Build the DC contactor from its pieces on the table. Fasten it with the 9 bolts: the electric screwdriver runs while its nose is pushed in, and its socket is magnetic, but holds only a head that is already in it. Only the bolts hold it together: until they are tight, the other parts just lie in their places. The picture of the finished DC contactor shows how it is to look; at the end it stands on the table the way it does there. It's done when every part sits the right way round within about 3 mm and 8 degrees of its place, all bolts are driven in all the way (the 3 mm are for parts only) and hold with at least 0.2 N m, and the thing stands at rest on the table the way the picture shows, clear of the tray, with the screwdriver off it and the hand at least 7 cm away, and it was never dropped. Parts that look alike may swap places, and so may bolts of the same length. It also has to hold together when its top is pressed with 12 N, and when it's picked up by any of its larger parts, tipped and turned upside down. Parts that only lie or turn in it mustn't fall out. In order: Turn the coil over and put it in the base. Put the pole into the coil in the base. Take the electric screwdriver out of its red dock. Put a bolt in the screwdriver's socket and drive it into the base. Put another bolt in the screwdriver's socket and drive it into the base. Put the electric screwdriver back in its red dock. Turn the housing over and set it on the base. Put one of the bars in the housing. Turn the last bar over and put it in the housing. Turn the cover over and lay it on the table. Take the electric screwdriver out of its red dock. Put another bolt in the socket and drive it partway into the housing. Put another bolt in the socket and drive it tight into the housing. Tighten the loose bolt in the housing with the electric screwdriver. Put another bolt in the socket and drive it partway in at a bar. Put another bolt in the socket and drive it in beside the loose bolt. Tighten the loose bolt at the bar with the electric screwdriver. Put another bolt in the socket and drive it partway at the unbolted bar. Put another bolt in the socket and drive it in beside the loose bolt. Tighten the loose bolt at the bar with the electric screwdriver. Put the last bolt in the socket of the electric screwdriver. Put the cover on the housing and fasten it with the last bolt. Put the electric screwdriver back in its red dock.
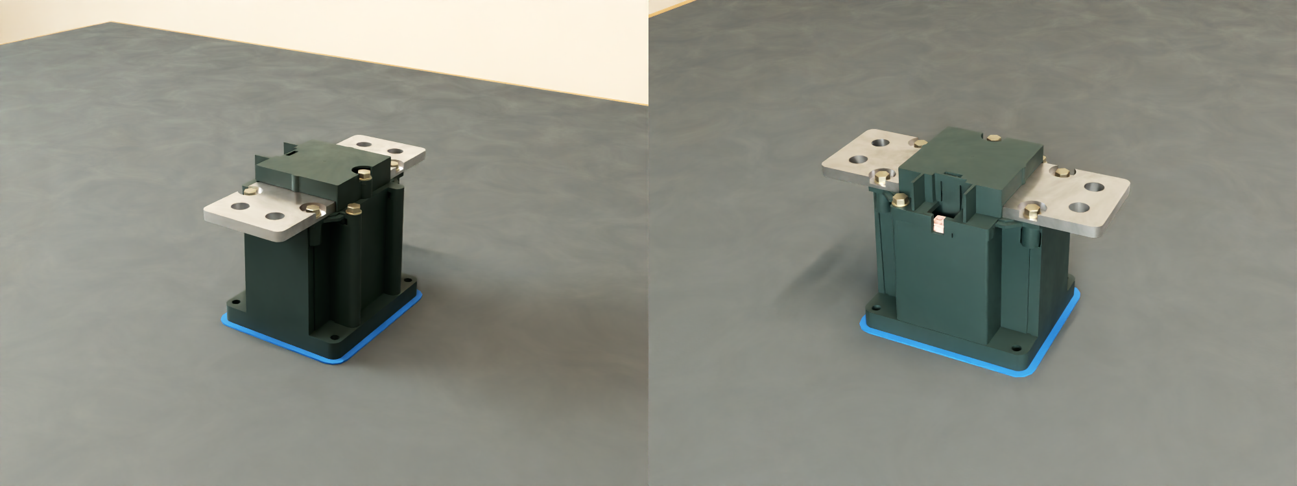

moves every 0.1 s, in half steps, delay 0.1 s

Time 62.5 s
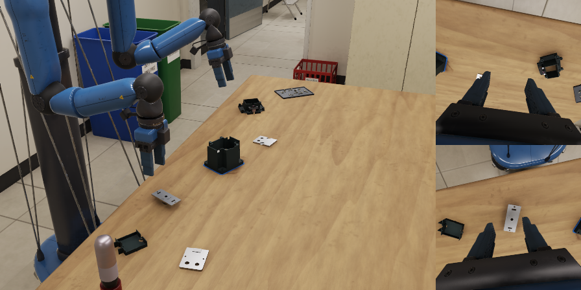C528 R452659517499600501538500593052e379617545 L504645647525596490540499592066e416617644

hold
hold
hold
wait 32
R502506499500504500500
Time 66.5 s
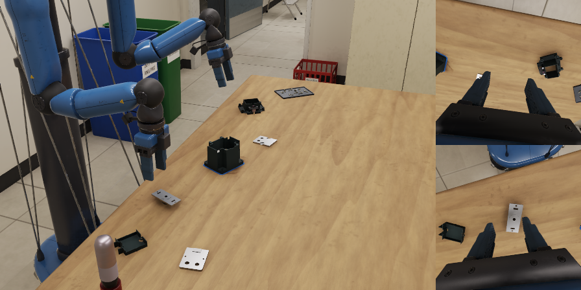C528 R454664516499600500547500588052e380617544 L504645647525596490540499592066e416617644

R525546501500532500500
R517526501499520498500
R506510500499510498500
hold
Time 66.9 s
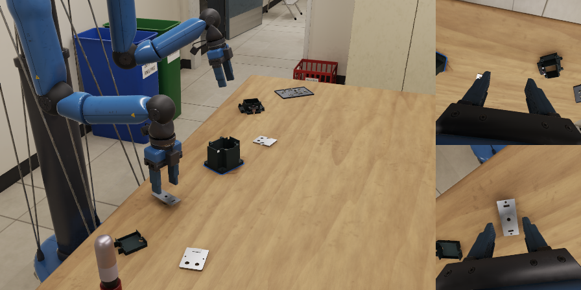C528 R460674516499600500568501573052e384617543 L504645647525596490540499592066e416617644

hold
hold
hold
hold
hold
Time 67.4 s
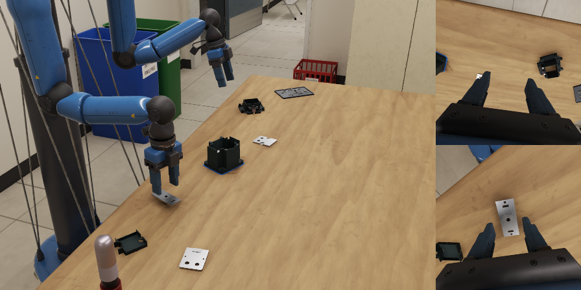C528 R459674516499600500568501573052e384617543 L504645647525596490540499592066e416617644

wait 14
R500502500
R500508500
R500516500
R498524501
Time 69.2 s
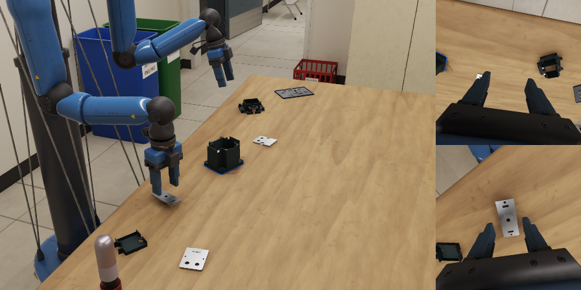C528 R460675516499600500568501573052e384617543 L504645647525596490540499592066e416617644

R498526501
R498522501
R501516502
R501510502
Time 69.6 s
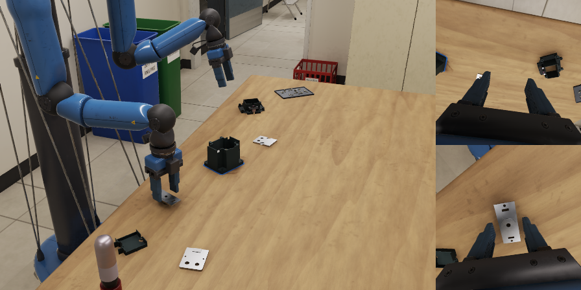C528 R459681516499600500568501573052e384617543 L504645647525596490540499592066e416617644

R500504500
hold
R500500500
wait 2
R500500500500500500460
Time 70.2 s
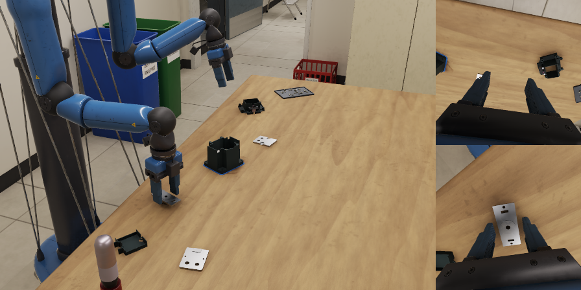C528 R459682516499600500568501573052e384617543 L504645647525596490540499592066e416617644

R500500500500500500460
R500500500500500500460
R500498500500500500460
R500498500500500500464
hold
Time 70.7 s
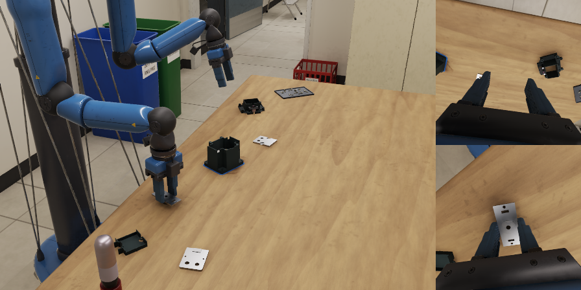C528 R459682516499600500568501573035e384617543 L504645647525596490540499592066e416617644

hold
hold
hold
hold
L500500500
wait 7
R500488500
R501476502500498500500
R505466509500494500500
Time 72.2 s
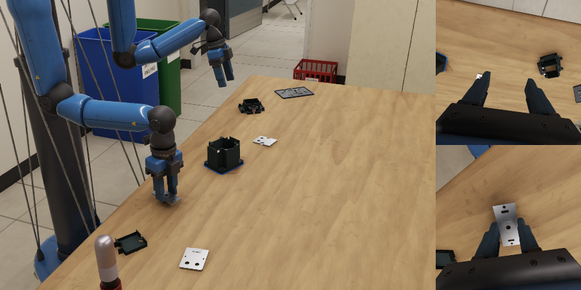C528 R460679516499600500568501573035e384617543 L504645647525596490540499592066e416617644

R511458515500488500500
R521450527500478500500
R531448539500468500500
R541454552500456500500
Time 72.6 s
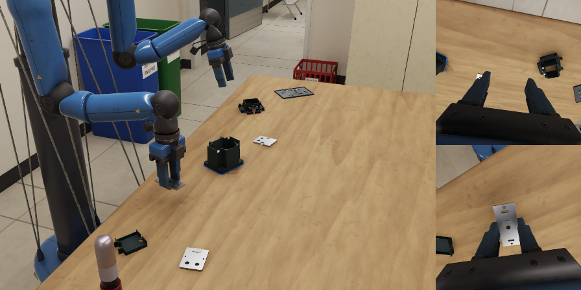C528 R464669522499600500555501583035e387617543 L504645647525596490540499592066e416617644

R548460563500448500500
R554466567500446500500
R557470568500444500500
R556476573500442500500
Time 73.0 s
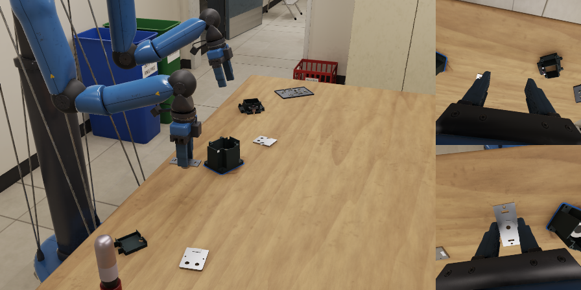C528 R474662535499600499522501598035e394616543 L504645647525596490540499592066e416617644

R554482575502440499500
R554488575502440499500
R554492575500440500500
R554494573500442500500
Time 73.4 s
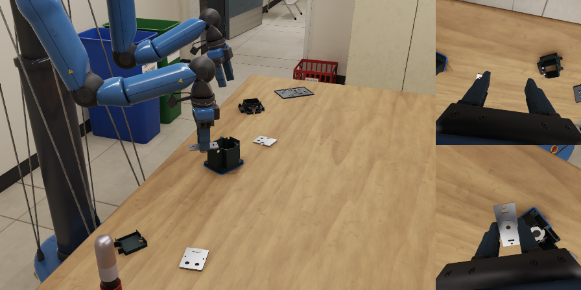C528 R487659551499600499476500597035e406613546 L504645647525596490540499592066e416617644

R552494568502446499500
R545496557502454499500
R536498548500462500500
R525496532500474500500
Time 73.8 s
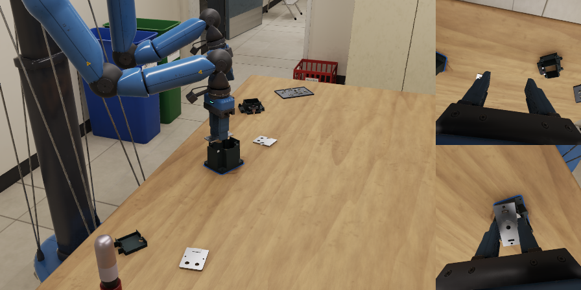C528 R498658566499600499438500578035e420606553 L504645647525596490540499592066e416617644

R515496521499484498500
R507498508501492498500
hold
hold
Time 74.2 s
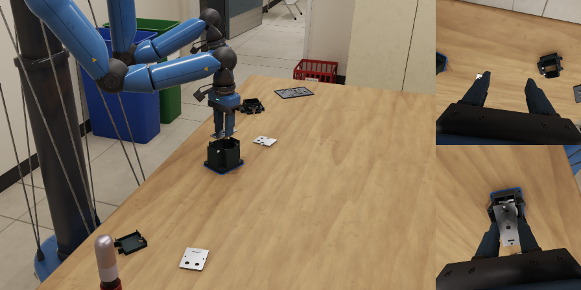C528 R501658569500600500432500573035e422605554 L504645647525596490540499592066e416617644

hold
hold
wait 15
R500502500
R500510500
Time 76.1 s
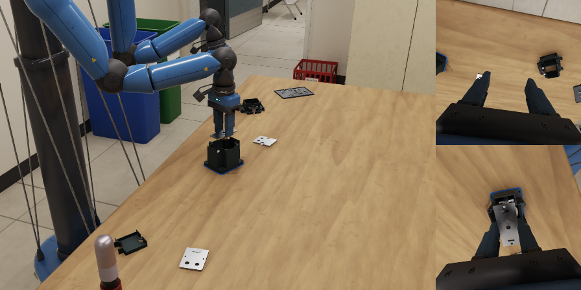C528 R501658569500600500432500573035e422605554 L504645647525596490540499592066e416617644

R498520501
R498528501
R498526501
R499520498
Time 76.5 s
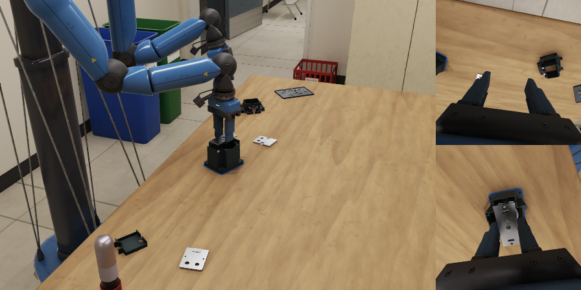C528 R500663569499600500432500573035e422606554 L504645647525596490540499592066e416617644

R499512498
hold
hold
hold
R500498500499500502500
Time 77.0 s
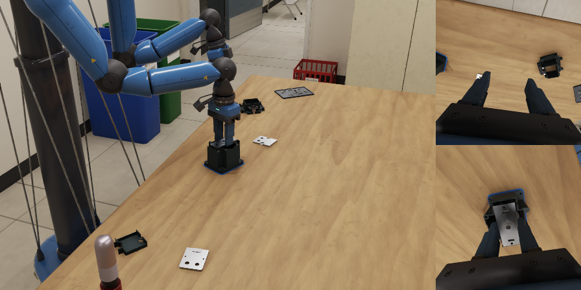C528 R500666569500600500432500573035e421606554 L504645647525596490540499592066e416617644

R500500500
R501504502
R501508502
R501508502
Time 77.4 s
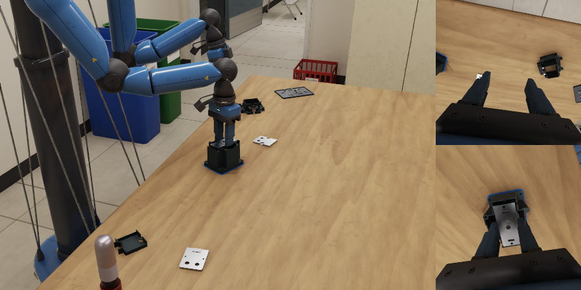C528 R500667569498600499432499573035e422605554 L504645647525596490540499592066e416617644

R500508500
R500508500
R500508500
R499508502
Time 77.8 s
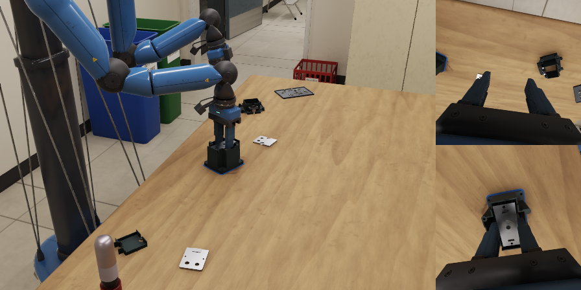C528 R501669569498600499432499573035e423605554 L504645647525596490540499592066e416617644

R498508501
R498510501
R500510500
R500508500
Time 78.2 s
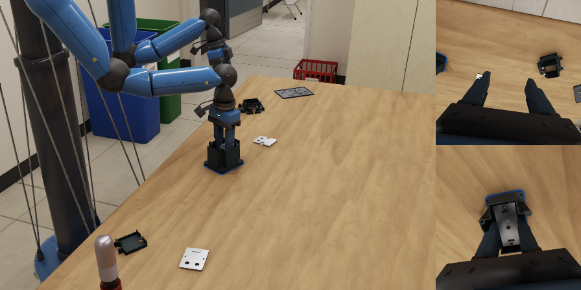C528 R500671569498600499432499573035e423605554 L504645647525596490540499592066e416617644

R500506500
R500498500
hold
hold
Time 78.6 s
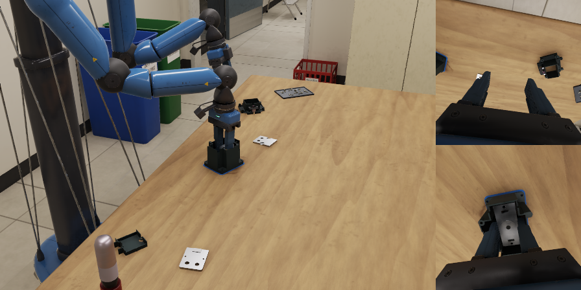C528 R500672569498600499432499573035e423605554 L504645647525596490540499592066e416617644

hold
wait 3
R500500500
R500504500
R500508500
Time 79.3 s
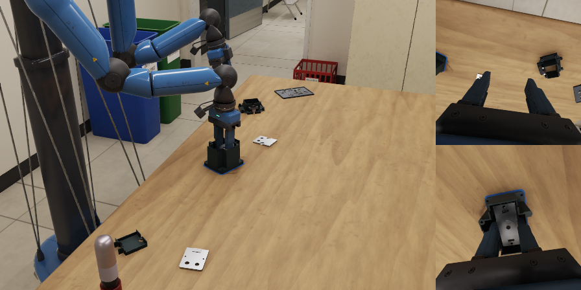C528 R500671569498600499432499573035e423605554 L504645647525596490540499592066e416617644

R500498500
hold
hold
hold
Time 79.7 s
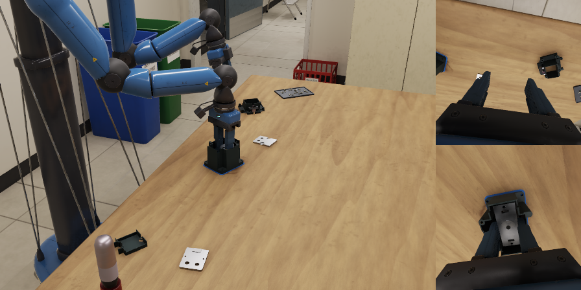C528 R500671569498600499432499573035e423605554 L504645647525596490540499592066e416617644

hold
hold
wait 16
R500498500501498498500
hold
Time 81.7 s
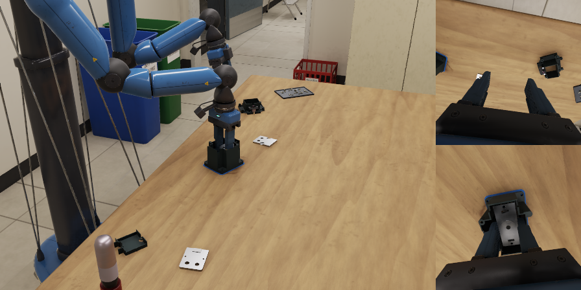C528 R500671569499600499432499573035e423605554 L504645647525596490540499592066e416617644

R500500500
hold
R499502502
hold
R498502501
hold
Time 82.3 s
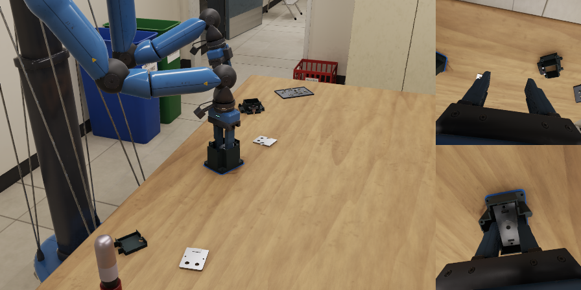C528 R500671569500600500431500573035e422605554 L504645647525596490540499592066e416617644

R498500499
R498500499
hold
hold
R500502500
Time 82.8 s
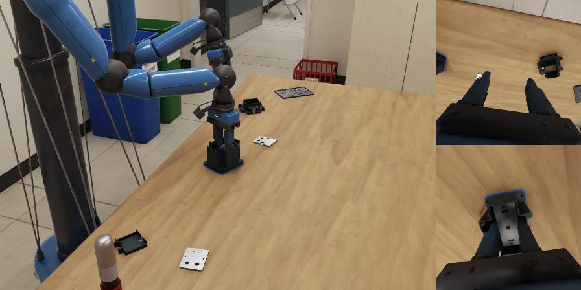C528 R500672569500600500431500573035e422606554 L504645647525596490540499592066e416617644

hold
hold
R501498502
hold
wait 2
